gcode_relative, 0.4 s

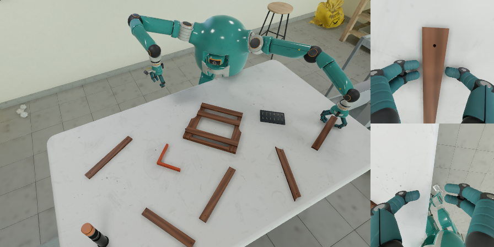R 438 -300 123, 0 -1 -100, -58 -82 1, 44, tips 0 -31 130, 12 30 131, -12 30 131. L 342 771 0, 0 0 -100, 40 92 0, 46, tips 0 32 130, 12 -31 131, -12 -31 131. Base. Camera 1446 226 1065, -61 -21 -77, -31 95 -1

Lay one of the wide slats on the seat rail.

T1 G91 G1 X0.0 Y0.0 Z0.0 A0.0 B0.0 C0.0 S44.0
T2 G91 G1 X0.6 Y0.0 Z0.2 A0.0 B0.0 C0.0 S33.0
T2 M100 (thumb) 0.0 -6.9 0.0
T2 M100 (index) 0.0 6.7 -0.6
T2 M100 (middle) 0.0 6.0 -0.4
